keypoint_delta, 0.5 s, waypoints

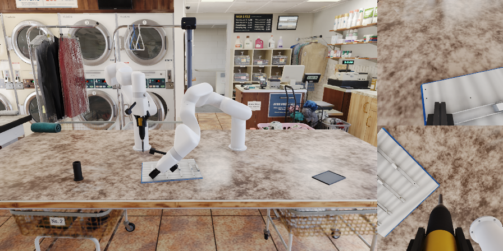R -272 379 1420, 1 100 0, -82 1 57, 35. L -178 588 1186, -73 69 2, 5 2 100, 0. Camera 627, 0 27 96, 100 0 0

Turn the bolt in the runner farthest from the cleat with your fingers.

R500499500471501520529500480 L499512502505504504505505504
